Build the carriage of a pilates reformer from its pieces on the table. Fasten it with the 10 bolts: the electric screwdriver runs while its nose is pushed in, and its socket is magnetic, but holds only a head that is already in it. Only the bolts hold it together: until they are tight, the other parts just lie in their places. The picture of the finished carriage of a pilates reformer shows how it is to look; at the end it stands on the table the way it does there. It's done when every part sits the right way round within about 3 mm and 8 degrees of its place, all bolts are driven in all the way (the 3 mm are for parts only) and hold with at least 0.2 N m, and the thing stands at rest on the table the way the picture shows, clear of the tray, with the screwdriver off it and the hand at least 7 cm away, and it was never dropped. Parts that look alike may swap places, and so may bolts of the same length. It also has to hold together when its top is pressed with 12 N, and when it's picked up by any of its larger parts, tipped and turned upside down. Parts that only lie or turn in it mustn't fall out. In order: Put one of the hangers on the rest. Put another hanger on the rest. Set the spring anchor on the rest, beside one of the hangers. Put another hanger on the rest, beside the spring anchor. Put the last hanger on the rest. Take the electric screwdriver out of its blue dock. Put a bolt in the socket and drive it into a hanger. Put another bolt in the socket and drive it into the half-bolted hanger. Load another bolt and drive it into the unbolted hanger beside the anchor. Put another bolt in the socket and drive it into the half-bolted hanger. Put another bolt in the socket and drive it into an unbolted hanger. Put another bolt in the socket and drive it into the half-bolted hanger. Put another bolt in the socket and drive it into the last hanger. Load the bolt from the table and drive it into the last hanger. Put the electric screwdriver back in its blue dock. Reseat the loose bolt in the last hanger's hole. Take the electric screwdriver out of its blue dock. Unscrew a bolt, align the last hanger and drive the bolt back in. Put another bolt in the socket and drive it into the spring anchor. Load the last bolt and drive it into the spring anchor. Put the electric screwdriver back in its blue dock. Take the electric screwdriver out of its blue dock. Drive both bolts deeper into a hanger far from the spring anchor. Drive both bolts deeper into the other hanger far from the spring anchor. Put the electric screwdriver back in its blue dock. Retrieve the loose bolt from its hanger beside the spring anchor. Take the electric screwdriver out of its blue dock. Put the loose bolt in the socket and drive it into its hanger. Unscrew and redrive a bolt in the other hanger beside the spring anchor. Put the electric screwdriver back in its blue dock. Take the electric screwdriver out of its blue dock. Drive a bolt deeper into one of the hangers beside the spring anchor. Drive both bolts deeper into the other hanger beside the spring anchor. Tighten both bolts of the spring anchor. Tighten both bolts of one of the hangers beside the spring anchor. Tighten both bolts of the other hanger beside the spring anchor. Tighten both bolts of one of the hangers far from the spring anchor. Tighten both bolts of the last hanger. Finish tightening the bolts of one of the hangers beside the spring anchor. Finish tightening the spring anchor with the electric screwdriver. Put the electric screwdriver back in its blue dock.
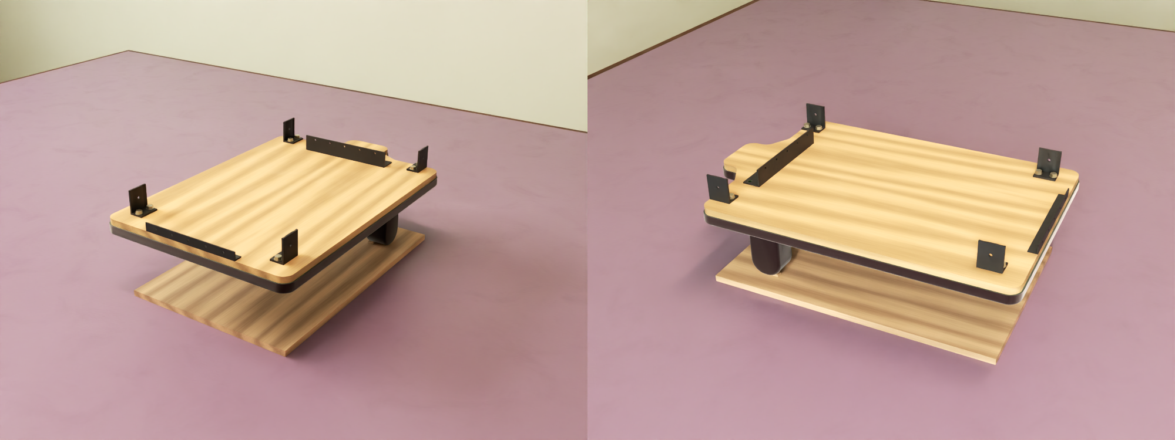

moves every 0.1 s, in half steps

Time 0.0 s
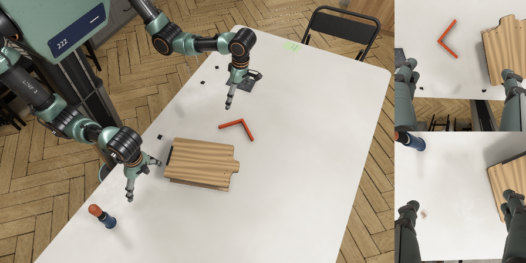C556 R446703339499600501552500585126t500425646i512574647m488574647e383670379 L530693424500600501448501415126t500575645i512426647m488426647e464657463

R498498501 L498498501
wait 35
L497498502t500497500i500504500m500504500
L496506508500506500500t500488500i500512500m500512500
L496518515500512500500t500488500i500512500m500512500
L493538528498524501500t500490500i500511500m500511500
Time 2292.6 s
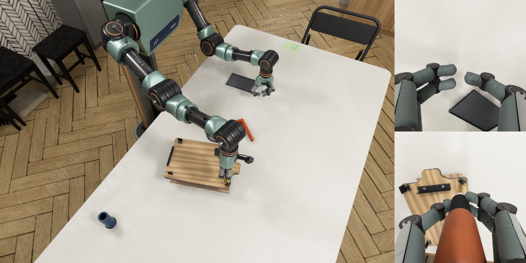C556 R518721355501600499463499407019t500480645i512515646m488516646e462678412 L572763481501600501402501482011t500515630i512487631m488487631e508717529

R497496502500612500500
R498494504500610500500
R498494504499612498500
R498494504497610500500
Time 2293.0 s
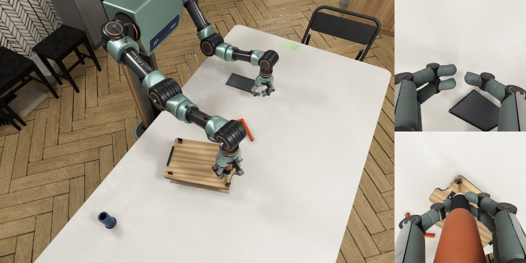C556 R518722355500600498408499460019t500480645i512515646m488516646e463677412 L572763481501600501402501482011t500515630i512487631m488487631e508717529

R496496505500610500500
R498494504500612500500
R496494505500610500500
R496494505500600500500
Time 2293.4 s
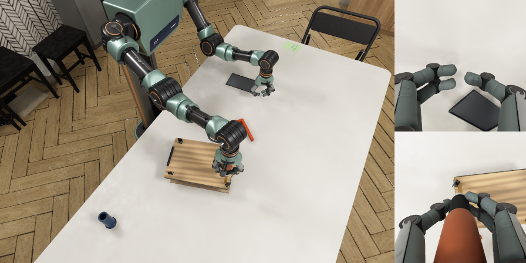C556 R517721355498600499407499536019t500480645i512515646m488516646e463676412 L572763481501600501402501482011t500515630i512487631m488487631e508717529

R496496505500564500500
R496496505500524500500
hold
hold
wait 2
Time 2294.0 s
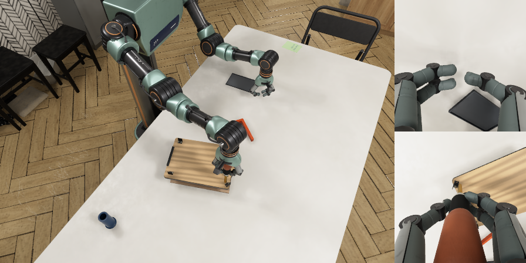C556 R517722355498600500415498553019t500480645i512515646m488516646e463676412 L572763481501600501402501482011t500515630i512487631m488487631e508717529

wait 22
Ri500475488
hold
hold
hold
hold
hold
hold
R498496504
R498498504
R499500506
R499502506498500501500
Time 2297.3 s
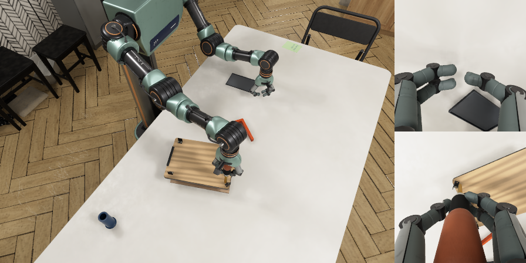C556 R517722355498600500415498553019t500480645i512515646m488516646e463676412 L572763481501600501402501482011t500515630i512487631m488487631e508717529

R498502507
R498500507
hold
hold
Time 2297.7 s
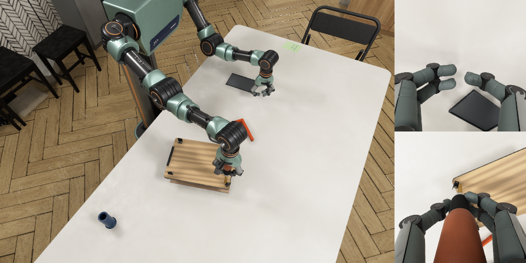C556 R518723355497600499415498553019t500480645i512515646m488516646e463677412 L572763481501600501402501482011t500515630i512487631m488487631e508717529

hold
hold
hold
hold
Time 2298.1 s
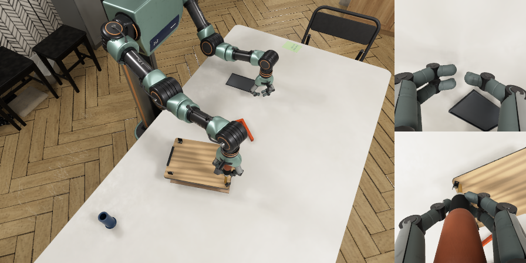C556 R518723355497600499415498553019t500480645i512515646m488516646e463677412 L572763481501600501402501482011t500515630i512487631m488487631e508717529

hold
hold
hold
R498498504499480498500
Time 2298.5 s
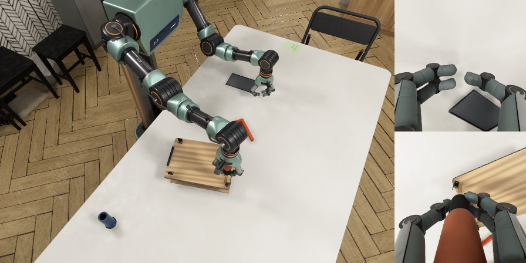C556 R518723355497600499415498552019t500480645i512515646m488516646e463677412 L572763481501600501402501482011t500515630i512487631m488487631e508717529

R495498504499448498500
R495498504500424500500
R498498504500416500500
R500494503500418500500
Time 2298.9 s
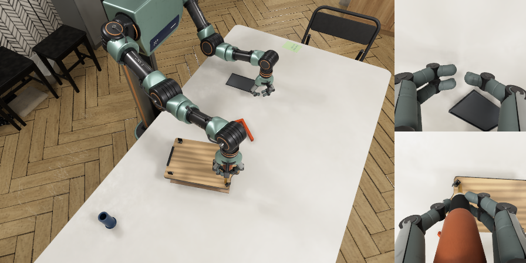C556 R518724355499600498400499503019t500480645i512515646m488516646e463678412 L572763481501600501402501482011t500515630i512487631m488487631e508717529

R499494506500416500500
R499494506500416500500
R499494506499416498500
R498494504499436498500
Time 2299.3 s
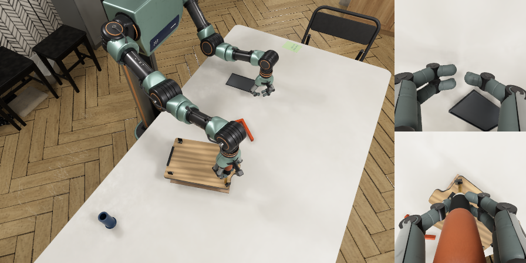C556 R518723355500600498415499448019t500480645i512515646m488516646e463679412 L572763481501600501402501482011t500515630i512487631m488487631e508717529

R498494504500470500500
R498494504500492500500
hold
hold
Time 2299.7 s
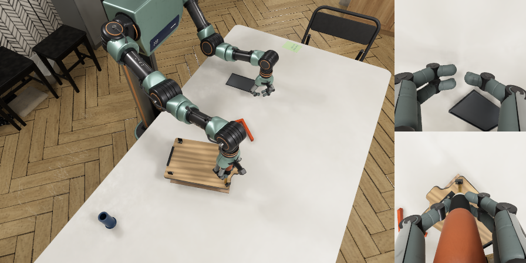C556 R518723355500600498419499441019t500480645i512515646m488516646e463679412 L572763481501600501402501482011t500515630i512487631m488487631e508717529

R496494505499498498500
R496494505499468498500
R498496504500430500500
R498496504500408500500
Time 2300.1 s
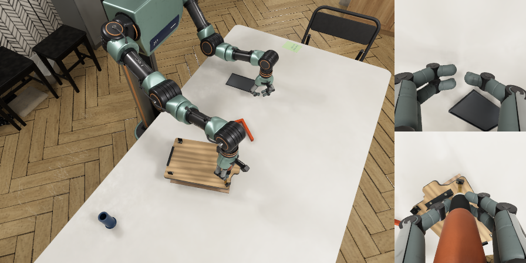C556 R518723355500600498441499419019t500480645i512515646m488516646e462679412 L572763481501600501402501482011t500515630i512487631m488487631e508717529

R499496506500400500500
R496496505499398498500
R498496504500398500500
R498496504500398500500
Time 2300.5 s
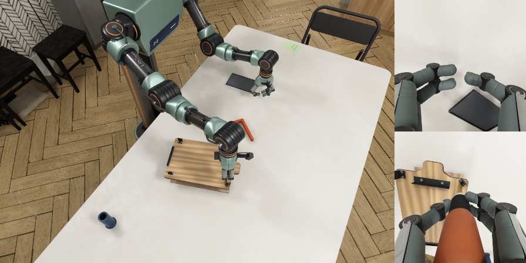C556 R518723355502600499508499400019t500480645i512515646m488516646e462680412 L571763481501600501402501482011t500515630i512487631m488487631e508717529

R498496504500400500500
R496496505502430499500
R498496504502470499500
hold
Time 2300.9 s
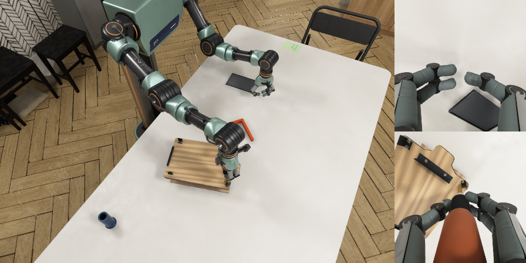C556 R518723355502600501547500412019t500480645i512515646m488516646e462679412 L572763481501600501402501482011t500515630i512487631m488487631e508716529

hold
hold
R498496507499494498500
R498496507499460498500
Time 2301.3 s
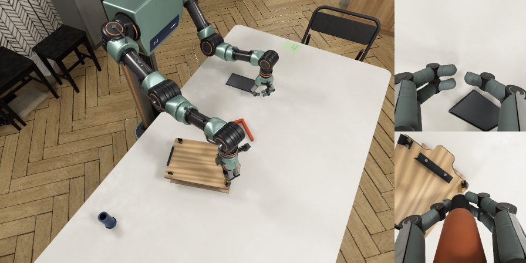C556 R518723356502600500551499414019t500480645i512515646m488516646e462679412 L572763481501600501402501482011t500515630i512487631m488487631e508716529

R498496504500424500500
R498498504500404500500
R498498504500398500500
R496496505500400500500
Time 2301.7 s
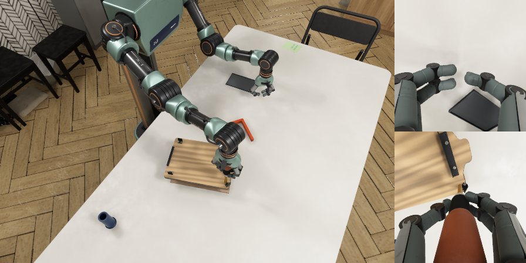C556 R517723356501600501593499463019t500480645i512515646m488516646e462678412 L572763481501600501402501482011t500515630i512487631m488487631e508716529

R498496504500400500500
R498496504500398500500
R497496502500404500500
R497496502500438500500
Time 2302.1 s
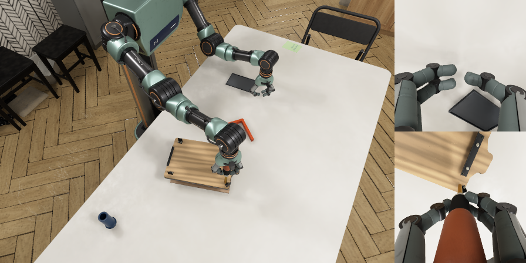C556 R517723355500600502595499530019t500480645i512515646m488516646e463677412 L572763481501600501402501482011t500515630i512487631m488487631e508716529

R496496505500476500500
R496496505
hold
hold
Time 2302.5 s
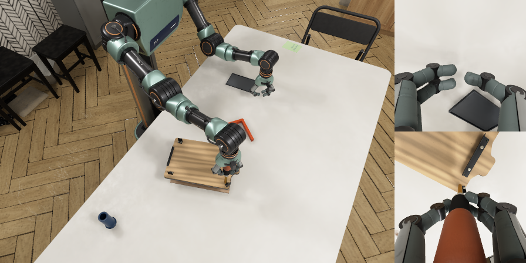C556 R517723355500600502594499534019t500480645i512515646m488516646e463677412 L572763481501600501402501482011t500515630i512487631m488487631e508717529

R498496504500486500500
R498496504500448500500
R498496504500416500500
R498496504500402500500
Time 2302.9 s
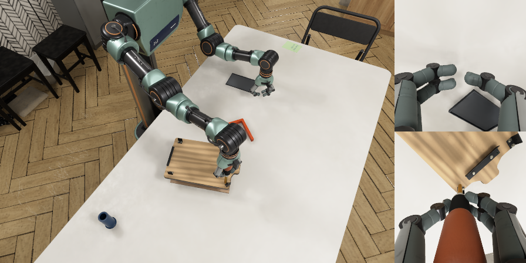C556 R517723355499600503573499568019t500480645i512515646m488516646e463676412 L572763481501600501402501482011t500515630i512487631m488487631e508717529

R498498504500398500500
R498496504500398500500
R496496505499400498500
R496498505499398498500
